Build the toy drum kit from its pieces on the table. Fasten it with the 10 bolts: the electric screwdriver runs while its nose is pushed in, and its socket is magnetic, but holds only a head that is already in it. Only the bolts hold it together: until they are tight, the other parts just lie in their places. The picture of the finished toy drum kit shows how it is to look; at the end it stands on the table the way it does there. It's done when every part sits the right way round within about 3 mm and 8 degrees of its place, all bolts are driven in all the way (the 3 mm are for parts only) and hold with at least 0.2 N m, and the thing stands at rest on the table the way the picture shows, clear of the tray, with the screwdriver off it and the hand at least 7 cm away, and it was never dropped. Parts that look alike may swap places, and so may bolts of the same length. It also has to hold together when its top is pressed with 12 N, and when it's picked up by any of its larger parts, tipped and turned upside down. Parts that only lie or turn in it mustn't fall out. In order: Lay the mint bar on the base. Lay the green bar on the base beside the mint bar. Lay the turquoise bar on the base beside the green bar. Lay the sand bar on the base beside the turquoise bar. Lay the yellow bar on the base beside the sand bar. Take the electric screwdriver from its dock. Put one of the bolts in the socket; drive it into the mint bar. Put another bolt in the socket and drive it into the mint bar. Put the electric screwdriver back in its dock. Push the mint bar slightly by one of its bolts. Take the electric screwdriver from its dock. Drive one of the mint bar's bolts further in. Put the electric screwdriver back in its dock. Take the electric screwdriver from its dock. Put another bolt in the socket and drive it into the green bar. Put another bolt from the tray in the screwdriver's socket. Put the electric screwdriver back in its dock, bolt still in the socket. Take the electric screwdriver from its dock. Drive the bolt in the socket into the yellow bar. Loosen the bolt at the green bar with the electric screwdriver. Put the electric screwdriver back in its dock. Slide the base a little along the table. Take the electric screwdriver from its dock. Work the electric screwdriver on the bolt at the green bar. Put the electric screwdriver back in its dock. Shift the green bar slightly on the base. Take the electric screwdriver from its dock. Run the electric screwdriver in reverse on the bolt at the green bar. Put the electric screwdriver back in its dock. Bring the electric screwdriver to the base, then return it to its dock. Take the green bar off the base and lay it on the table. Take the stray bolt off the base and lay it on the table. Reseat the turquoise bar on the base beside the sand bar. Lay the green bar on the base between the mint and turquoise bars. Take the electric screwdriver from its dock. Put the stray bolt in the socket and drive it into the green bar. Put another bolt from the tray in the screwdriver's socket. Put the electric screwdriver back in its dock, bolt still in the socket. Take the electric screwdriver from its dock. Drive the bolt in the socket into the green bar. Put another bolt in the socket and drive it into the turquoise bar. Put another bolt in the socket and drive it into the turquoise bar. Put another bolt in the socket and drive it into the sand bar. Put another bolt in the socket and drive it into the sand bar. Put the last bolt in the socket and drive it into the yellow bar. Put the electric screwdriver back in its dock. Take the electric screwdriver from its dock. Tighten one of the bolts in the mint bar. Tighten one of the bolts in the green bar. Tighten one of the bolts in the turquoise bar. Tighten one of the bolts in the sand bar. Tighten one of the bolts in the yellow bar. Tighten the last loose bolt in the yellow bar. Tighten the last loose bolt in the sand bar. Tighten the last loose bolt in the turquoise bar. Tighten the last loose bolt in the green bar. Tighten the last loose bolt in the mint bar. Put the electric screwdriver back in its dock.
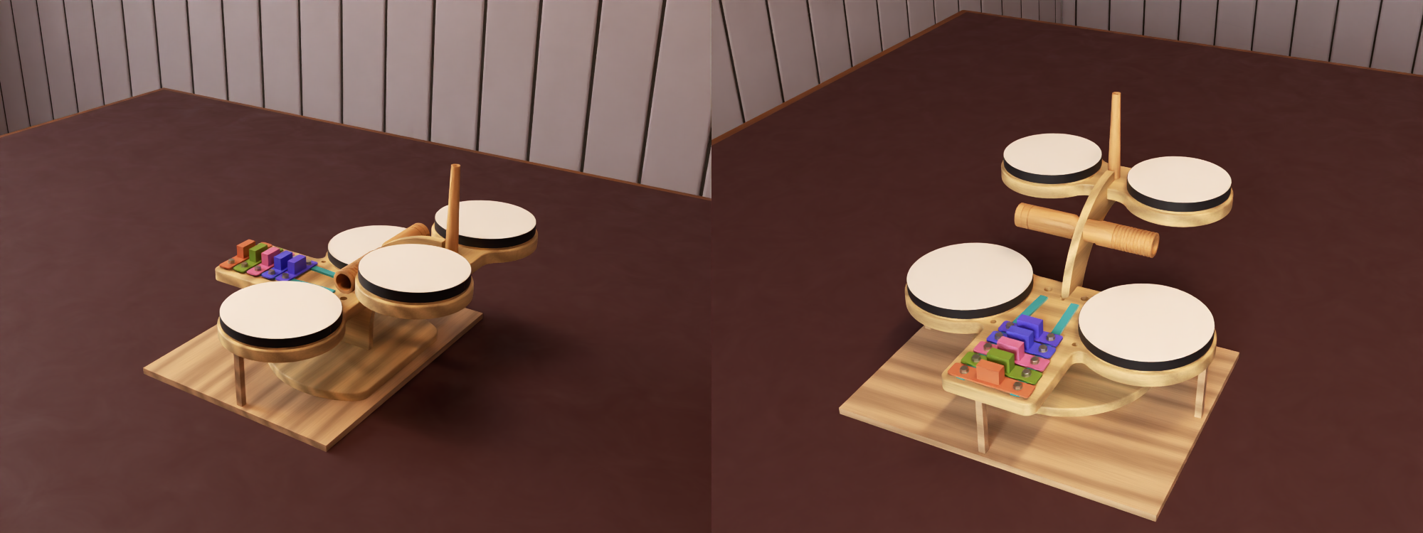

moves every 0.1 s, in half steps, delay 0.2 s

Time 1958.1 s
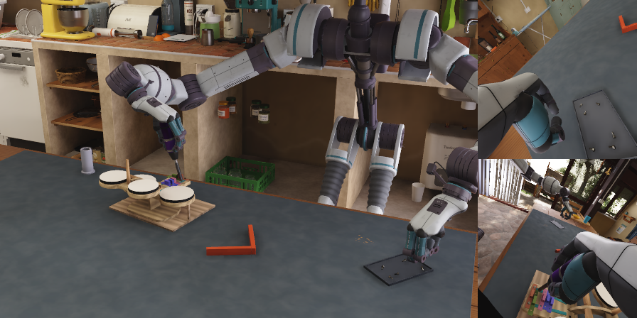C521 R447648658520598500577484438025t523536653i533580654m510583653e451635768 L609678540500600500578500563000t524456634i527428636m509446593e719626626

R501496502498496501500
hold
R501496497500504500500
R499496498
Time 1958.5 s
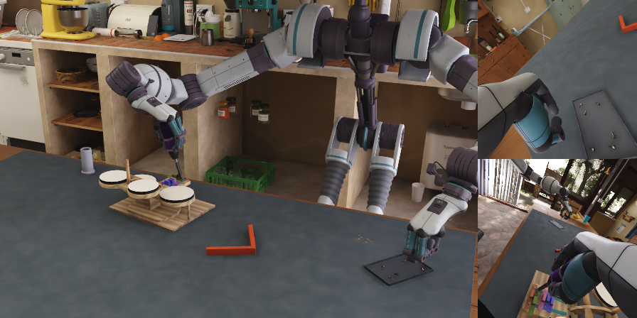C521 R447647658520598500577484438025t523536653i533580654m510583653e451635768 L609678541500600500578500563000t524456634i527428636m509446593e719626626

R498494501500498500500
hold
R500496500500504500500
R500498500503508501500
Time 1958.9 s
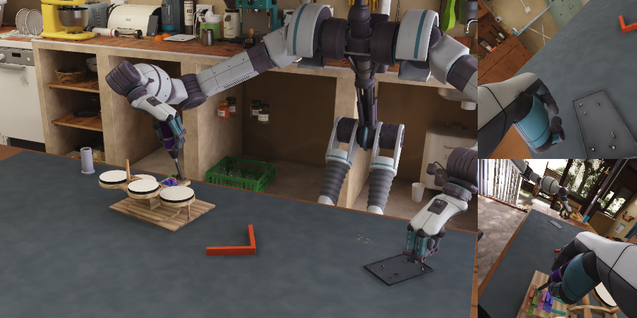C521 R447647658520598501576484437025t523536653i533580654m510583653e451634768 L609678541500600500578500563000t524456634i527428636m509446593e719626626

R500496500500502500500
R500494500498496501500
R500496500
hold
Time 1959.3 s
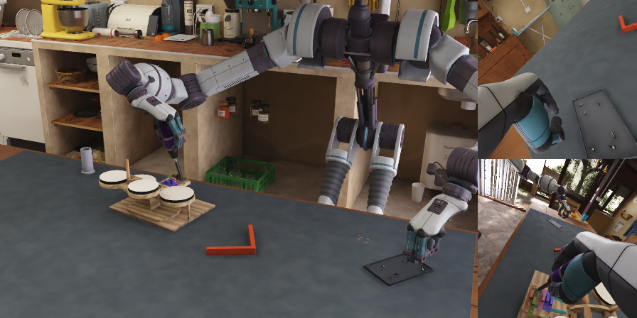C521 R447647658520598500575485436025t523536653i533580654m510583653e451634768 L609678541500600500578500563000t524456634i527428636m509446593e719626626

hold
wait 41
R500496500502504499500t502526491
R500494500502512499500
R499490503504526500500
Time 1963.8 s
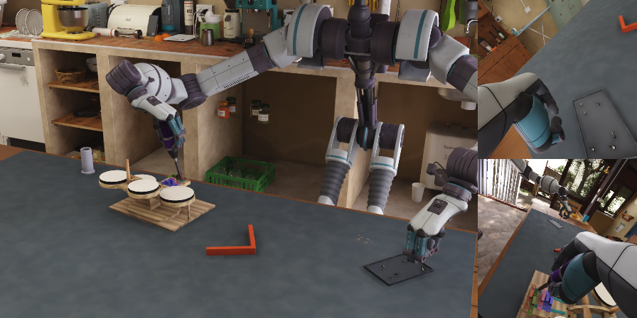C521 R446647658520598501575485435025t523536653i533580654m510583653e451634768 L609678541500600500578500563000t524456634i527428636m509446593e719626626

R499486503508542502500t501526491
R501482502511554503500
R502484499511558503500e496470561
R502486499510560501500
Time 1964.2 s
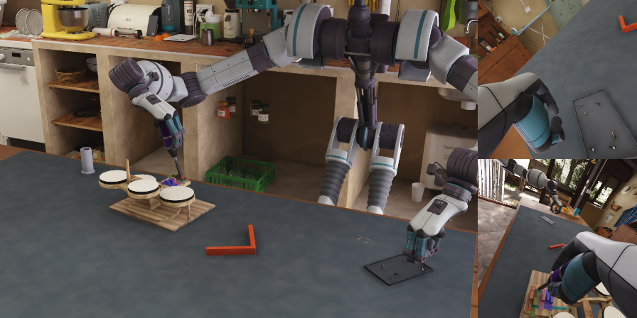C521 R446645658520598501559489420025t523536653i533580654m510583653e450632777 L609678540500600500578500562000t524456634i527428636m509446593e719626626

R502490499512560500500
R502494499512560500500
R500492500513560502500t500526491
R500494500511560503500
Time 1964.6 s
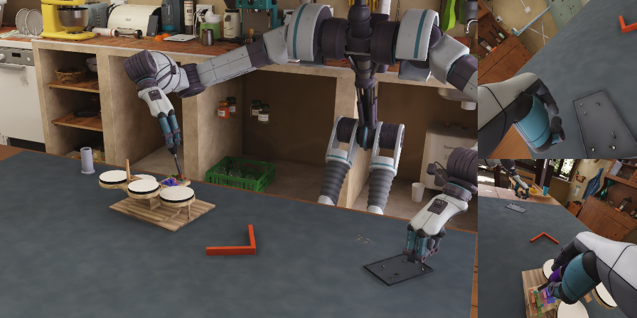C521 R447643658520598502520498402025t523536653i533580654m510583653e449625787 L609678541500600500578500562000t524456634i527428636m509446593e719626626

R501494497510558501500
R501496497510556501500
R501498497513556502500
R501500497513558502500
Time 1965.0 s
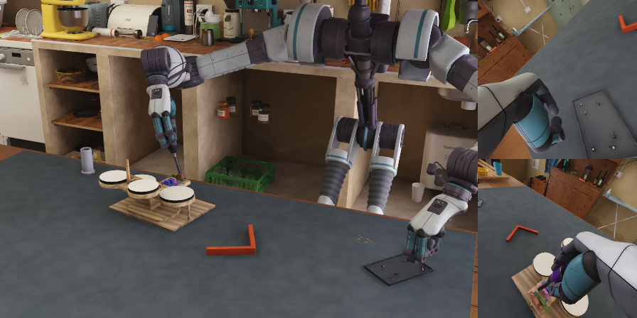C521 R447642657521598502477507403025t523537653i533580654m510583653e448619791 L609678541500600500578500563000t524456634i527428636m509446593e719626626

R499498498513560502500
R500498500513560502500
R502498499513560502500
R501498497514558503500
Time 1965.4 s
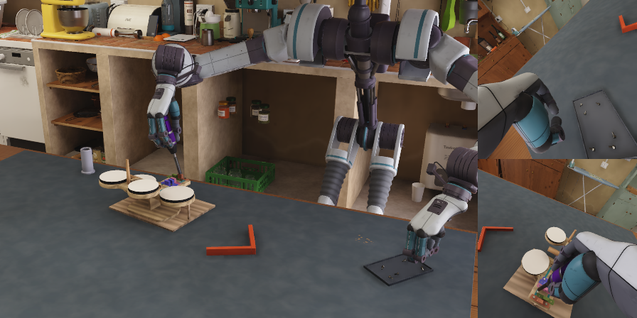C521 R446643657522598502439515422024t523537653i533580654m510583653e447620786 L609678541500600500578500563000t524456634i527428636m509446593e719626626

R499496498515556502500
R499496498513550502500
R501498497510536501500e494498459
R502498499507522500500e491482478
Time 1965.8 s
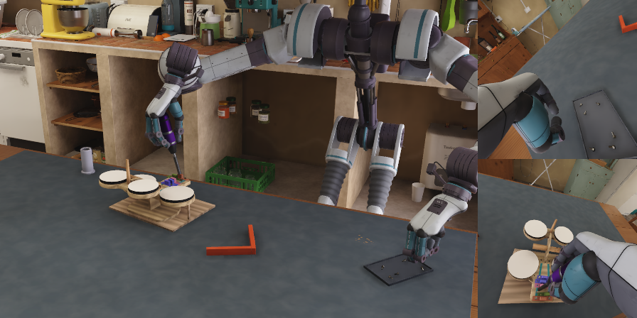C521 R446643657522597501411521459024t523537653i533580654m510583653e447625775 L609678540500600500578500563000t524456634i527428636m509446593e719626626

R498496501
hold
R500500500501500502500
hold
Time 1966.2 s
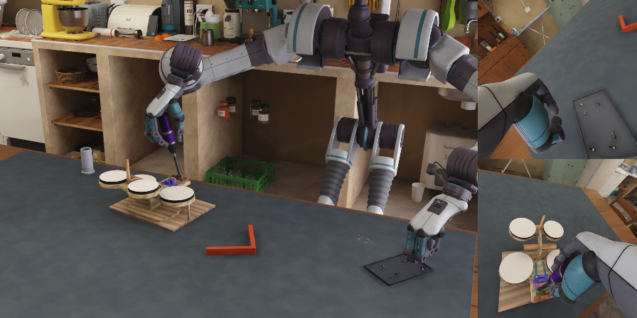C521 R446643657523597502408522468024t523537653i533580654m510583653e446623772 L609678540500600500578500563000t524456634i527428636m509446593e719626626

hold
hold
hold
hold
hold
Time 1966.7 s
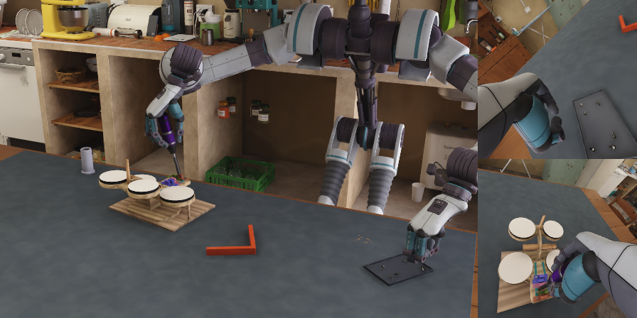C521 R446643656522598502408521468024t523537653i533580654m510583653e446623772 L609678541500600500578500563000t524456634i527428636m509446593e719626626

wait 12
Rt500526491
hold
hold
hold
hold
hold
hold
hold
hold
R503502501
R506508501
R506514501
R506516501
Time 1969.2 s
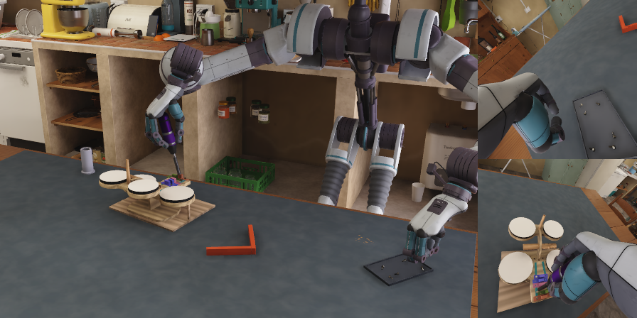C521 R447644657522598502408521468024t523537653i533580654m510583653e446623772 L609678541500600500578500562000t524456634i527428636m509446593e719626626

R504512500
R503508501
hold
hold
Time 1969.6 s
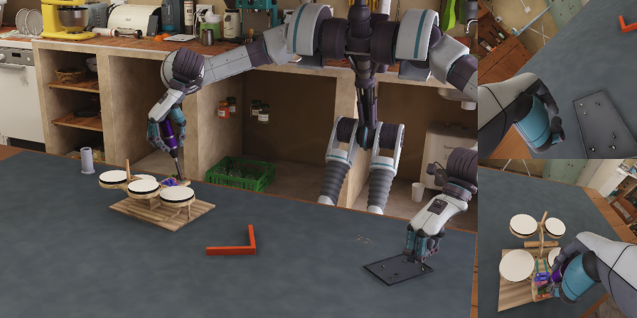C521 R447647657522598502408521468024t523537653i533580654m510583653e447624773 L609678540500600500578500562000t524456634i527428636m509446593e719626626

hold
hold
R500498500
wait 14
R501498502
R501500502
hold
R500502500
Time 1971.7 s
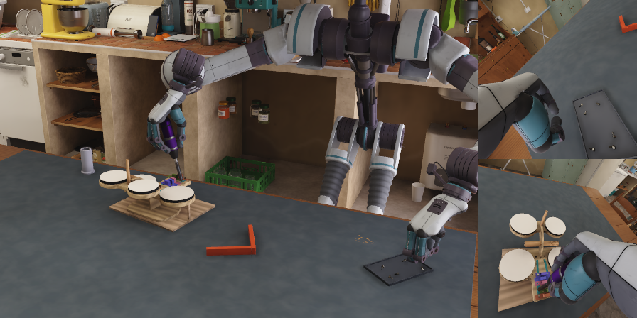C521 R448647657522598502408521468024t523537653i533580654m510583653e447624774 L609678541500600500578500562000t524456634i527428636m509446593e719626626

R502502499
R503502501
hold
hold
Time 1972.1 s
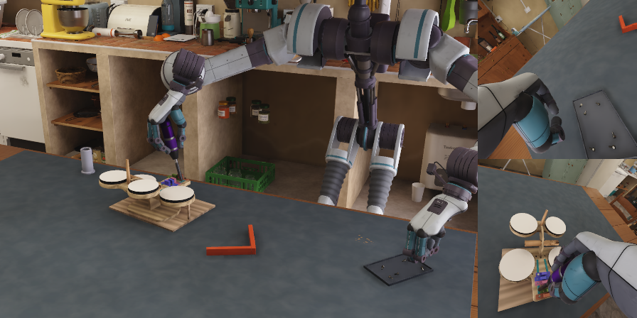C521 R448648657522598502408521468024t523537653i533580654m510583653e447624774 L609678541500600500578500562000t524456634i527428636m509446593e719626626

R500500500500496500500i498492498
R500500500499492498500
R500500500497490499500
R501500502497490499500
